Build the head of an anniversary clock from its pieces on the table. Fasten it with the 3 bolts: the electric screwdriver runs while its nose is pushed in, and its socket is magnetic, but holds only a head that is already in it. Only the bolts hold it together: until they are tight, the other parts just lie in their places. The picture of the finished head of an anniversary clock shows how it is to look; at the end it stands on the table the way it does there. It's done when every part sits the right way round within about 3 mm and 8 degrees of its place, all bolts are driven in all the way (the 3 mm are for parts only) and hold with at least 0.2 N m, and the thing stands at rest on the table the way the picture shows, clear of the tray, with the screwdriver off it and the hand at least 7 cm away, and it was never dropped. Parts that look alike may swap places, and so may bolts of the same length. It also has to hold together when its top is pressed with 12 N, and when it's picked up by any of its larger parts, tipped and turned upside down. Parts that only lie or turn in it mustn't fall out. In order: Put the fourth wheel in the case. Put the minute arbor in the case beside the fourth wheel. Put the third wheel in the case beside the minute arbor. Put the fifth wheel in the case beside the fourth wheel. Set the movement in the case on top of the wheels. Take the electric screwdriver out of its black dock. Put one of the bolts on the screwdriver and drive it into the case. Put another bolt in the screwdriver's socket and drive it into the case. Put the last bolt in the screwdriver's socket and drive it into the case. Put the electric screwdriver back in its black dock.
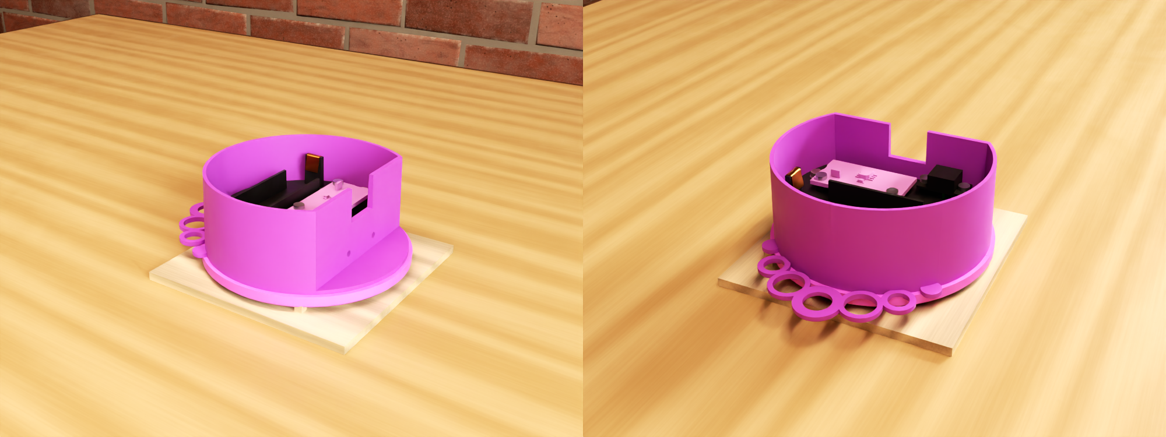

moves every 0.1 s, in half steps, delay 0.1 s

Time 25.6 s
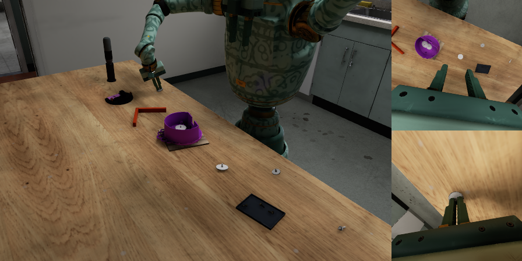C531 R460656612523593528409531472005e464568658 L535565479500600500573500432017e606518457

R512450459496500502500 L560544428500428500500e567566474
R520450437495500503500 L561552423498426499500
R525452420495500503500 L563554425498426499500e567572487
R526460413493500505500 L560554428498428499500
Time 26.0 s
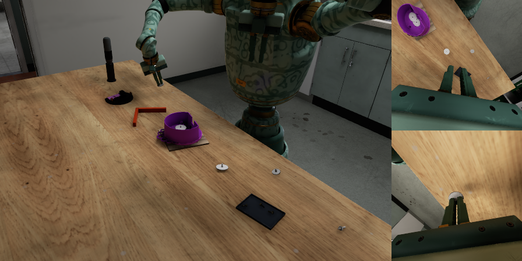C531 R463647604521594525408528471005e463565655 L546574466500600500596500471016e617528453

R525464405493500505500 L559556427498428499500
R527468402492500507500 L559558427498430499500
R529472403491500505500 L559560429500432500500e552570508
R529474400491500505500 L561562431498430499500
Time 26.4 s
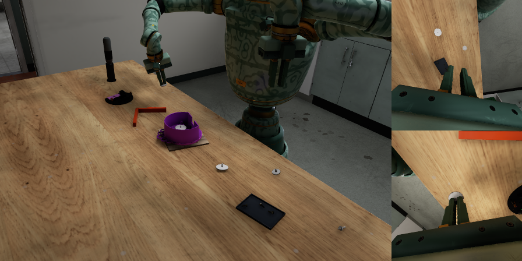C531 R468639585517596521408523470005e458565642 L558586451500600500597500522016e630543453

R529478400493500505500 L558564431498432499500
R528480397492500507500 L558564431498432499500
R530484398491500505500 L556566432498434499500
R531486397491500505500 L556568432498434499500e529528518
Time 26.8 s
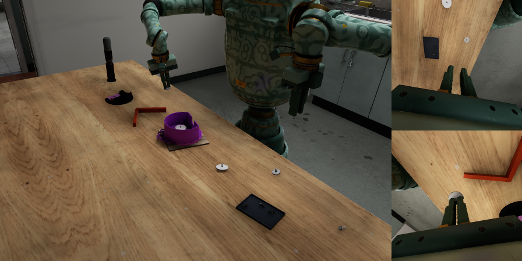C531 R474634563513598516407518469005e456566624 L570599436500600500575500566016e639556455

R530490396491498505500 L555568434498436499500
R529492400491498508500 L553566437497438500500
R525498410492500507500 L549562445497444500500e514504508
R518498435493500505500 L535544459497460500500
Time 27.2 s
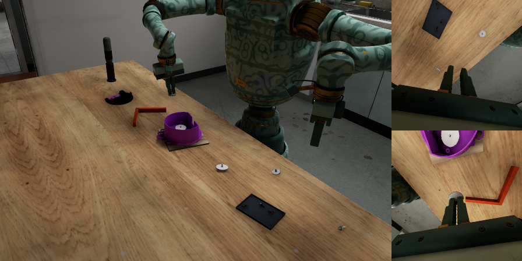C531 R480632542509599511406512467005e459566605 L582614423500600501537499593016e644561458

R511500460 L521526473497476500500e503488500
R507502472496500502500e505510478 L514518483497482500500
R506500474496500502500 L511516483500484500500e497484498
R508500473e505506478 L514520483500484500500
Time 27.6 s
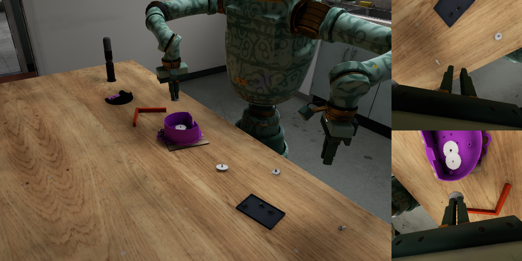C531 R483632531507599508406509467005e463566596 L587621416500600500515500599016e645559459

R508496471496500502500 L513514480499484502500e495476496
R510504475e506508477 L517522485498484499500
R507496472496500502500 L511518483499484502500e491476495
R508508473499500502500e509512476 L514524483500482500500
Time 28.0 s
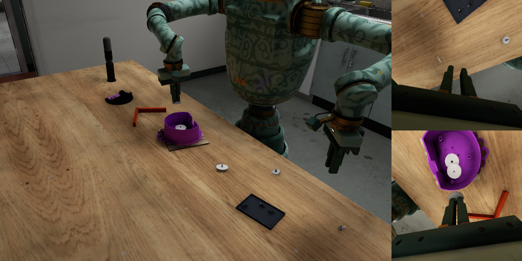C531 R485631524506600506406507467005e465566591 L590625412500600500503500600016e644557458

R508498468498500503500 L515530481500480500500e485476490
R510510472498500503500e510512475 L517536482501480498500e485484490
R507498469 L516530480498480499500e482478491
R510508475499500502500 L516538480500478500500e479486488
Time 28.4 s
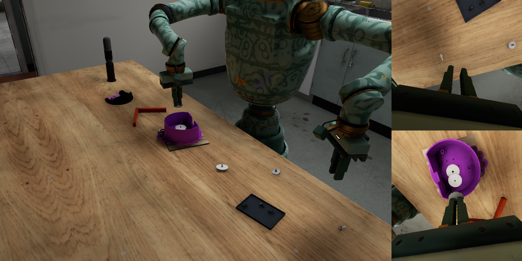C531 R486632518504600504406505467005e468567585 L593628409500600500492500600016e643554458

R507500469498500503500 L512520472497476500500e479474488
R511508468496500502500 L517528472499474502500e474484487
R513516464496500502500e528508471 L521540473500472500500e473496486
R510518462496500502500 L520542472500474500500e470494483
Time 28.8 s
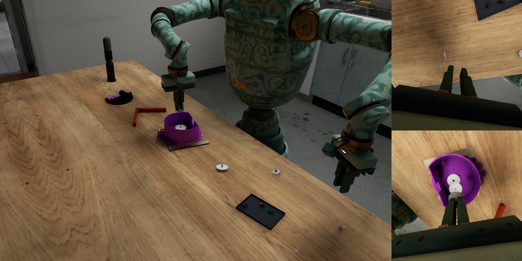C531 R488634512503600503406503467005e470569580 L596635405500600500476500597016e639553456

R510516462 L524546473498474499500e461490482
R512538469498500503500e534524473 L526560477500474500500e451498479
R507546472 L516548474499478502500
R506550487 L514544486500484500500
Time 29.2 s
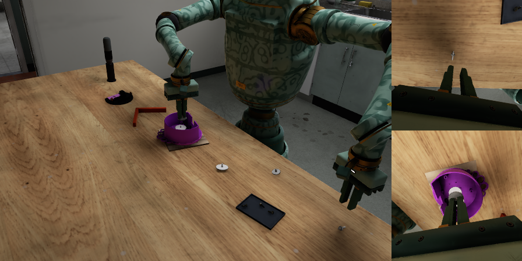C531 R490639504502600501406502467005e476572573 L600644399500600501459500591016e631551452

R504554498497500500500 L512532497
R500544500 L501508498497498500500
R499532502 L502502501
R502520501
